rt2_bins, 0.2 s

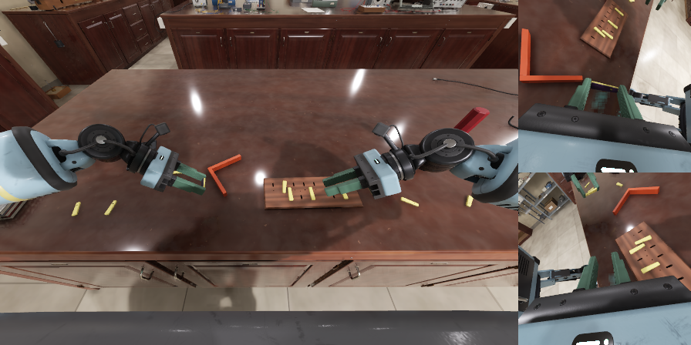R 452 -169 154, 0 84 -54, 94 -18 -29, 26. L 484 154 125, -1 -77 -64, -94 -22 27, 48. Base. Head 0 50. Camera 207 0 498, 64 0 -77, 0 -100 0

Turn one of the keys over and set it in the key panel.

0 132 146 133 155 95 142 194 125 111 138 100 159 146 154 128 128 128 128 128
